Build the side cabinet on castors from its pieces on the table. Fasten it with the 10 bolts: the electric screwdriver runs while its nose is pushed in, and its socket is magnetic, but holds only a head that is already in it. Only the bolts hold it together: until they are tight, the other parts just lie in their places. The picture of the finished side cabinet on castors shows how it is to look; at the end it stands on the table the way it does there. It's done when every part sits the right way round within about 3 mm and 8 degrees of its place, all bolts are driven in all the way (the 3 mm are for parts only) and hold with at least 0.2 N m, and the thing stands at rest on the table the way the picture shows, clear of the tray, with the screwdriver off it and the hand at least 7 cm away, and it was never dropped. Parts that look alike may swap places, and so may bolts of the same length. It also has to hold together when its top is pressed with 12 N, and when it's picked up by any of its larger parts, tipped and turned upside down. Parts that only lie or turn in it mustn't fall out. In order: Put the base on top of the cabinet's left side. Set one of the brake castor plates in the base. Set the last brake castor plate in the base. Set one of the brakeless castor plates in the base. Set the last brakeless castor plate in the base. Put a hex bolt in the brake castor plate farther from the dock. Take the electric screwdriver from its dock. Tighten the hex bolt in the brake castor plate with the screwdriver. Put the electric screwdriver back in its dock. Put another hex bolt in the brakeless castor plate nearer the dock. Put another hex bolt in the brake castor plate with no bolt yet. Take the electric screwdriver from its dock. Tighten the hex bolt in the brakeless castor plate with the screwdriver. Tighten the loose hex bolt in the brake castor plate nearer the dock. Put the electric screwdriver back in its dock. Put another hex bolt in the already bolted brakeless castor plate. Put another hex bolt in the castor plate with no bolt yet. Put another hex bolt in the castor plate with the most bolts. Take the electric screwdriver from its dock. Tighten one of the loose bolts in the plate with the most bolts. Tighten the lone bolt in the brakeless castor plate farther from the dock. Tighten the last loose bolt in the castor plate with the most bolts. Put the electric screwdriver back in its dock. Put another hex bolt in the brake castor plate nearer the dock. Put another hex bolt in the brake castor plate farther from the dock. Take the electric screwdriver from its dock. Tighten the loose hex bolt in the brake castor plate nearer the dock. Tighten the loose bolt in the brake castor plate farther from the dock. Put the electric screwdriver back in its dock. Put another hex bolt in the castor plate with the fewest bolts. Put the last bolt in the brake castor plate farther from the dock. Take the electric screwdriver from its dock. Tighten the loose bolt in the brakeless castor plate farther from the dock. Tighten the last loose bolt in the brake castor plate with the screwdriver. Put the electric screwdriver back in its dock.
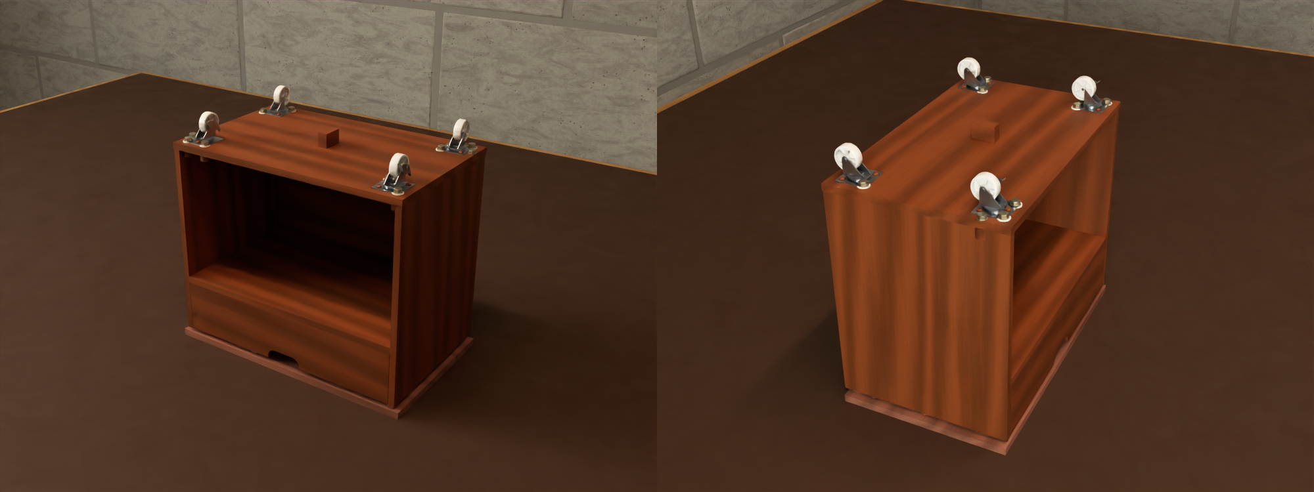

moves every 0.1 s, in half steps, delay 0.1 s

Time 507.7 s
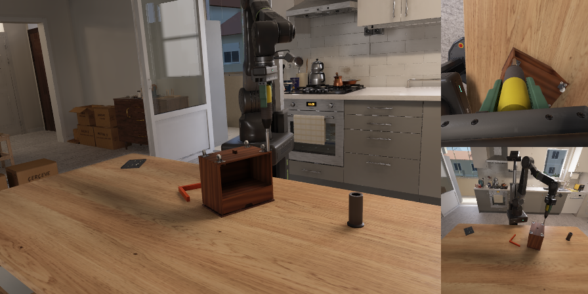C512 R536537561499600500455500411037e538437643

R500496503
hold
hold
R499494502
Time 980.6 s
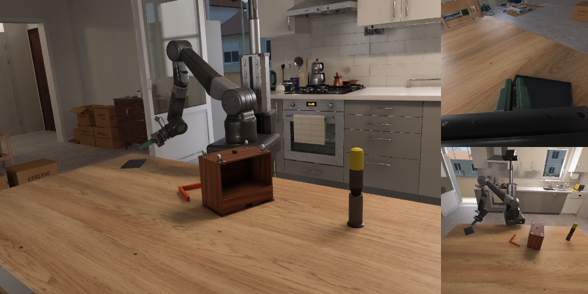C512 R391597709414540469468506595006e452482724

R537468433497462498500
R538470431498462496500
R540470432498462496500
R541470431498462496500
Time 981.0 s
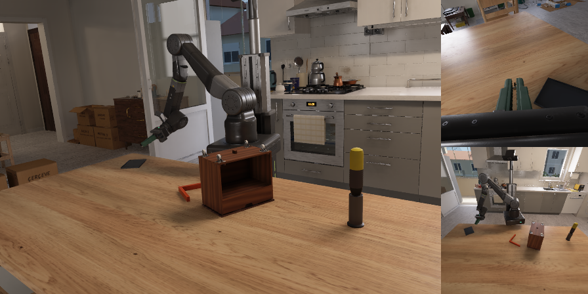C512 R399590695427540445444509582006e454474718

R540472432499462494500
R540474432501462496500
R543476432501462496500
R544478433502462494500
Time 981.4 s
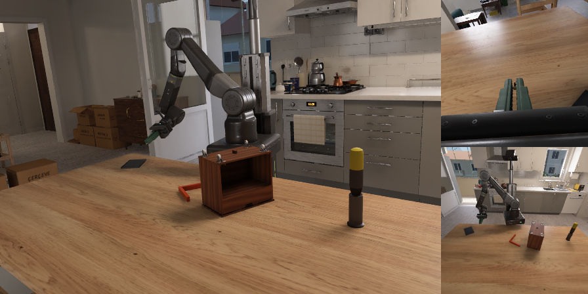C512 R408584681446542427423511563006e455468710

R544478433503462492500
R546478434503464492500
R546478434505464494500
R546480434505464494500
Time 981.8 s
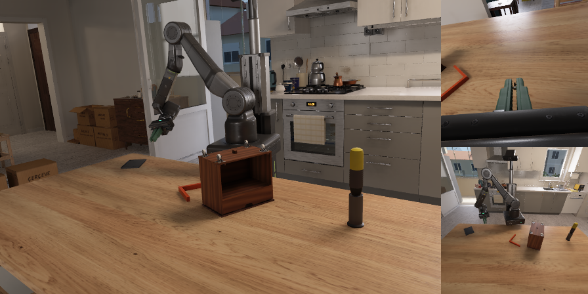C512 R418579666471547417409514540006e455463699

R546482434506464495500
R547482436509464495500
R547482436509464495500
R547482436509464495500
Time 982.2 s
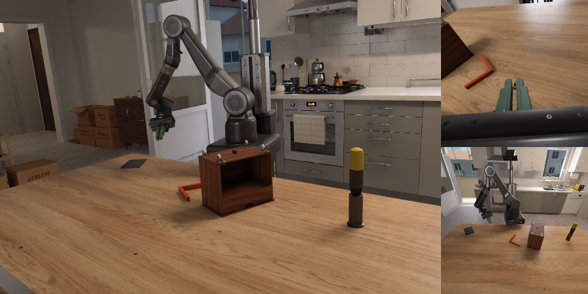C512 R428575652496553415403517515006e456457686

R546484437511464496500
R548484438512466497500
R548484438512466497500
R549484437513466500500
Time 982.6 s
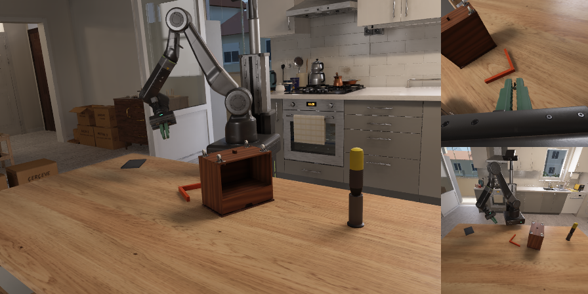C512 R438572638520559422402520490006e460452672

R549486437514466501500
R548486438514466501500
R546486437516466502500
R545488439516468502500
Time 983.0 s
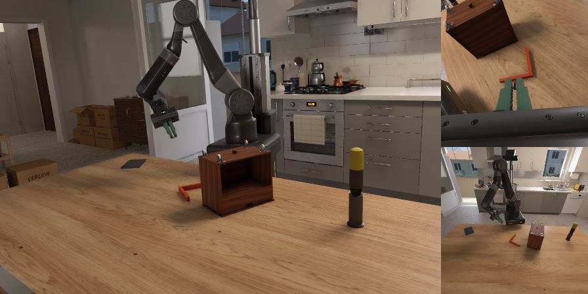C512 R449569624538567437408522467006e468447658

R545488439516468505500
R545488439515468507500
R545488439517468508500
R545488439517470511500
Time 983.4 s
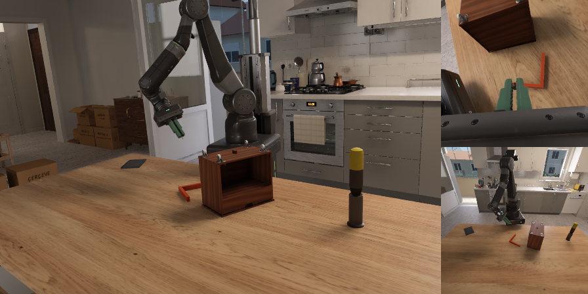C512 R459566610549576457418524448006e478444646

R543488437516470512500
R542488439516470512500
R541488438515470514500
R540490435513470515500
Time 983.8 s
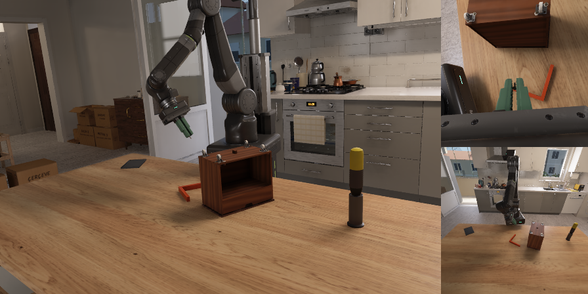C512 R468564596549585479429524433006e488442638

R540490432512472517500
R540490432512472520500
R540490432511472521500
R540492432508472522500
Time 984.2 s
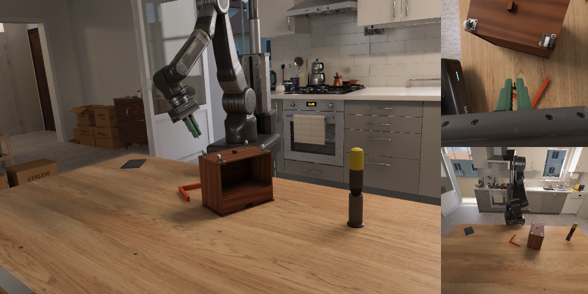C512 R477562581539592498443523421006e497442630

R540492429507472523500
R539492427504474524500
R538494425503474525500
R538496425500474526500
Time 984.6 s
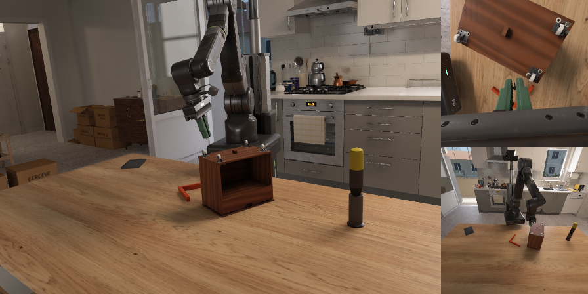C512 R485560565521597510456518412006e505443622

R539498424498476526500
R539502424498476526500
R535506429496478525500
R532512436493480522500
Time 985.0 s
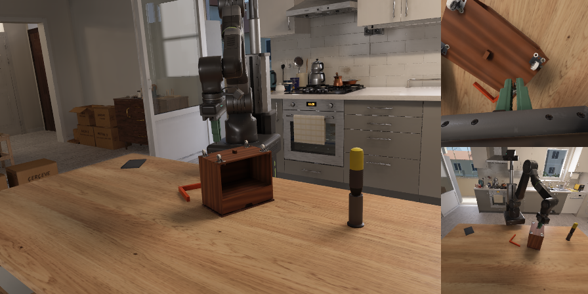C512 R494561548499599512471511405006e514447613

R525518451494484518500
R516524467495488514500
R506524482495492509500
R501518496
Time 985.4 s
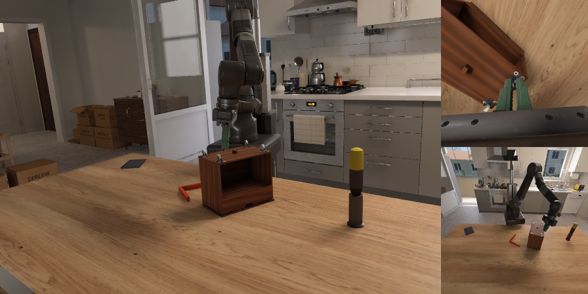C512 R499566538485599507481504402006e520451606

R498508503
R499502504
hold
hold
hold
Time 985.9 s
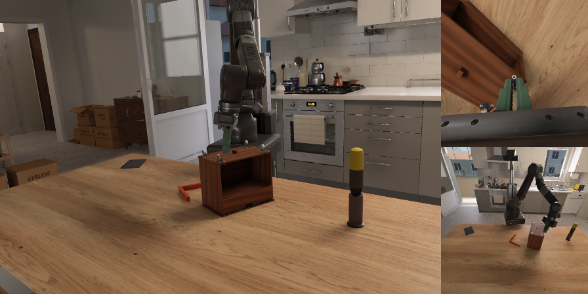C512 R499568538484599506481503402006e521452604

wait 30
R498500503
R498506503
R499510504
R499510504
R499508504
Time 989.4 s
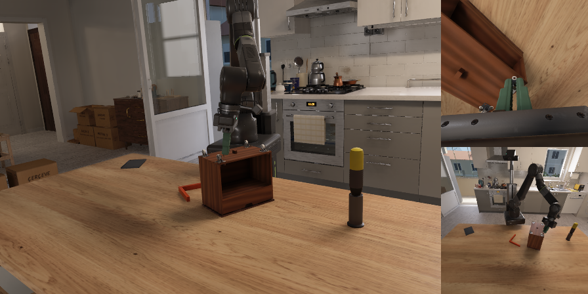C512 R499569538484599506481503402006e520452604

R499510504
R499510504
R499508502
R499504502
